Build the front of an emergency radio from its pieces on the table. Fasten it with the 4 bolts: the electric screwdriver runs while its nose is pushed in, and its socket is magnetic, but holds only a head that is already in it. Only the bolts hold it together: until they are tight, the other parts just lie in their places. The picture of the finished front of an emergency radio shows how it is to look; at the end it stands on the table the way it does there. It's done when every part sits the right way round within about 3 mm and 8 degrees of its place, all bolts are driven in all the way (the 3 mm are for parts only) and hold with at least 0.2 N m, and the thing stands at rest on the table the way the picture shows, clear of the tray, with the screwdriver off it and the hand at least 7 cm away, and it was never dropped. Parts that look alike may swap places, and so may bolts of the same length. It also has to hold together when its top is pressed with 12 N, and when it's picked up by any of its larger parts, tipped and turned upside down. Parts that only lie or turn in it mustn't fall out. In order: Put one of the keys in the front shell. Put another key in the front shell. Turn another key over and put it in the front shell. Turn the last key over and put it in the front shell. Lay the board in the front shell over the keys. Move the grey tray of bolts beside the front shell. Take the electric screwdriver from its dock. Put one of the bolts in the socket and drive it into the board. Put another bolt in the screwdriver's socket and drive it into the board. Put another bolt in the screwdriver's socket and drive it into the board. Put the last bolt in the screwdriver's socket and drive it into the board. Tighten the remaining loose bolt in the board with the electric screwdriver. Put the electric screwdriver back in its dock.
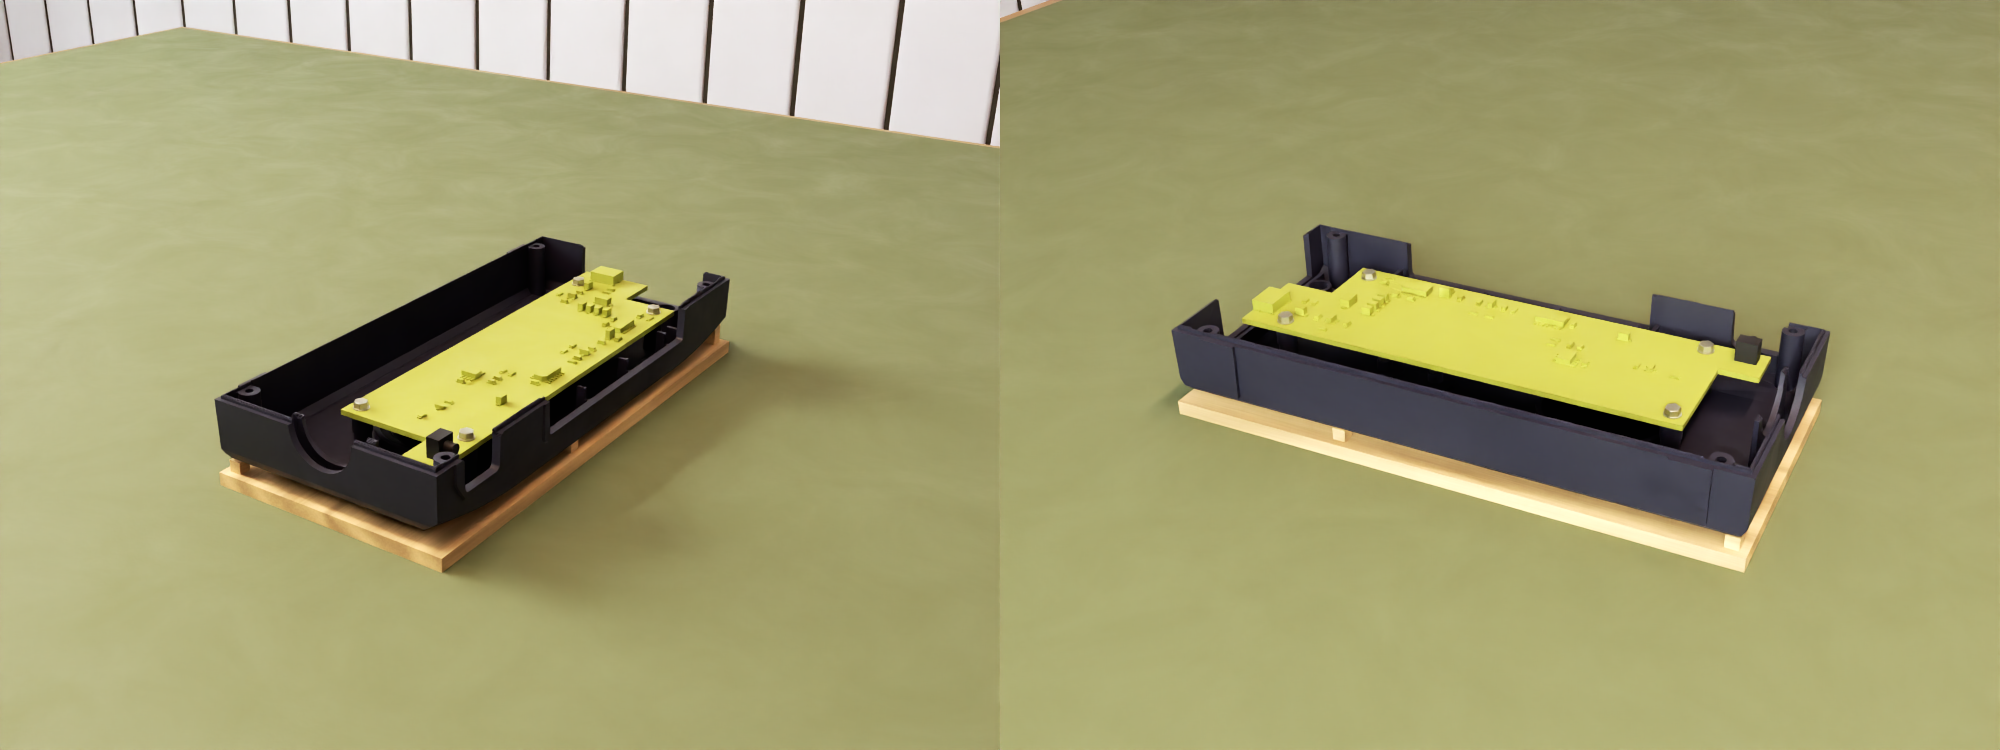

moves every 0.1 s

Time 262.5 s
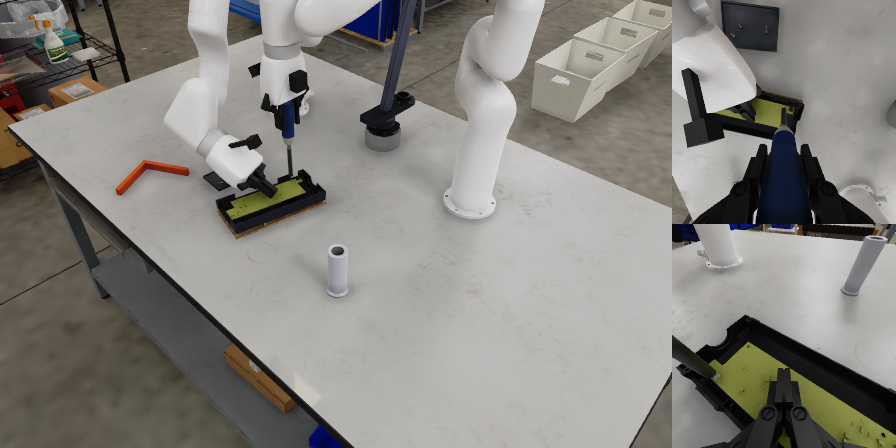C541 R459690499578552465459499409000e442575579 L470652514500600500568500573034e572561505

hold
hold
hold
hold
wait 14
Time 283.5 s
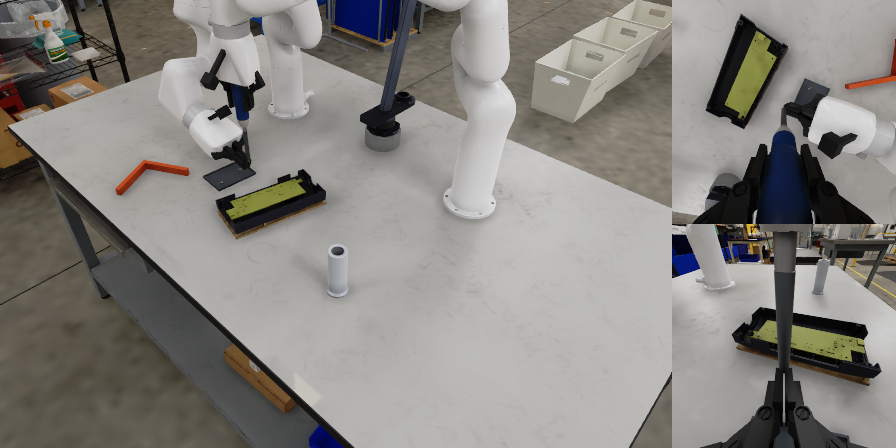C541 R441686523572536441437500422002e437570590 L444644520500600501409499542034e549567503

L500500501500480500500
L500500501500481500500
L500500501500480500500
L500499500500481500500
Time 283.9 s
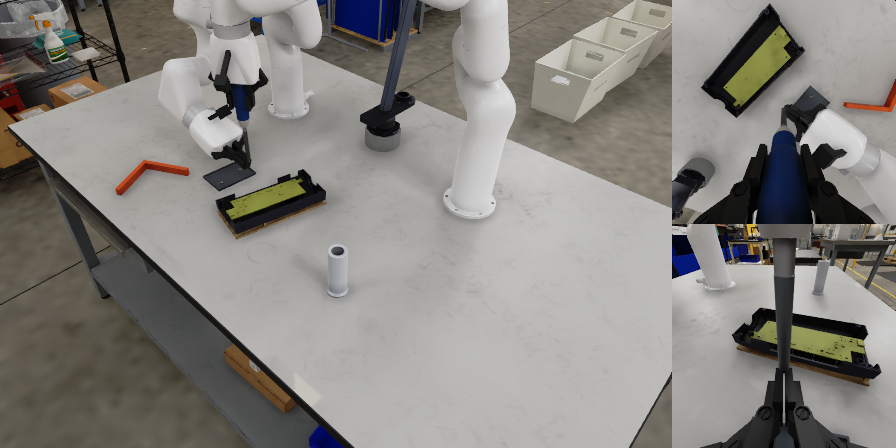C541 R441686523572536441437500422002e437570590 L444644521500600501401499514034e549567503

L500498500500481500500
L500499500500481500500
L500500500500480500500
L500500500500480500500
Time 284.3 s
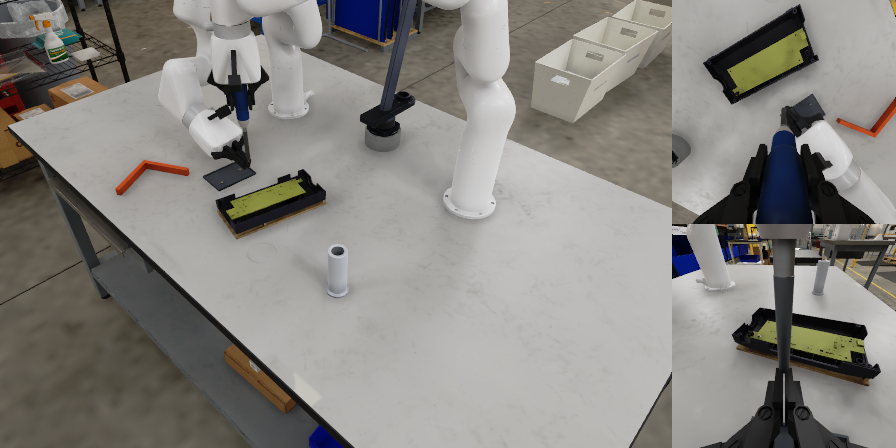C541 R441686523572536441437500422002e437570590 L444644521499600500401499485034e549567504

L500501500500481500500
L500501501500481500500
L500500501500480500500
L500500500500480500500
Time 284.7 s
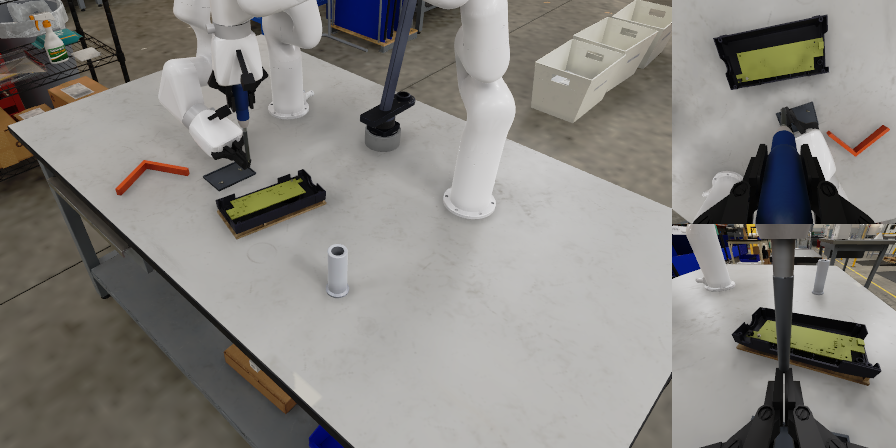C541 R441686523572536441437500422002e437570590 L444644521499600500409499458034e549567504

L500500500500482500500
L500500500500493500500
L500500500500502500500
L500500500500505500500
